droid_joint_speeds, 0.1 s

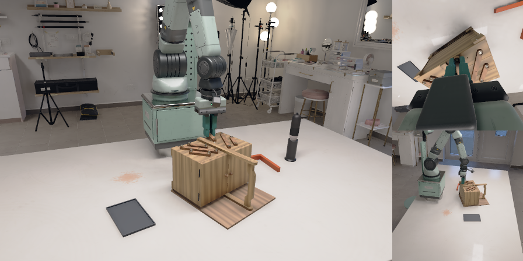R joints 0 22 12 142 -14 17 -154, 293 22 183, 0 0 -100, 3 100 0, 12. Camera 1160 -374 549, -87 35 -35, 37 93 2

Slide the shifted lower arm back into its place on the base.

[-0.10, -0.01, -0.04, -0.02, 0.07, 0.02, 0.18, 0.94]
